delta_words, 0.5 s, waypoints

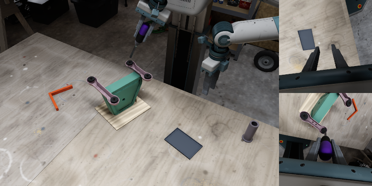R 8 602 973, -34 92 20, -88 -38 27, 33. L 291 727 772, 0 100 1, 70 -1 71, 40. Base. Camera 976, 0 70 72, 100 0 0

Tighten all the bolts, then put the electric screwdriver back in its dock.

R left 2 up 1 away 1 tipaway 0 close 10 L left 2 up 1 away 1 B500526500
